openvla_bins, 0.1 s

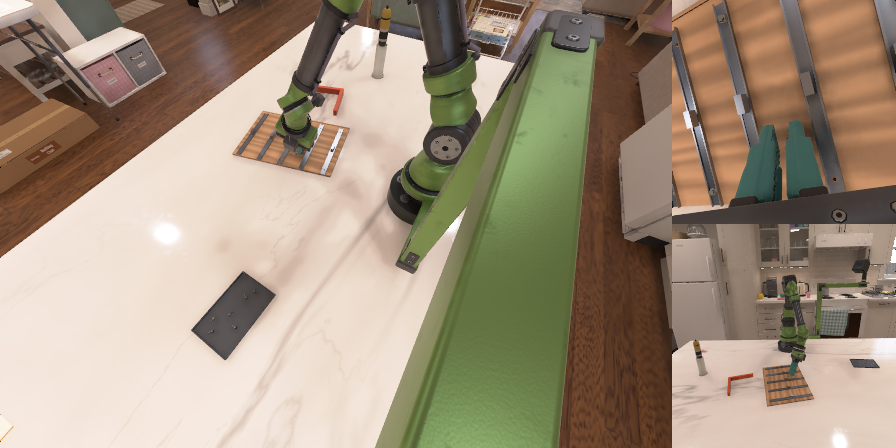R -112 -224 706, -13 10 99, 89 45 8, 11. Camera 530, 0 -50 -87

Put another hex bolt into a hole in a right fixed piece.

128 128 128 130 134 125 30
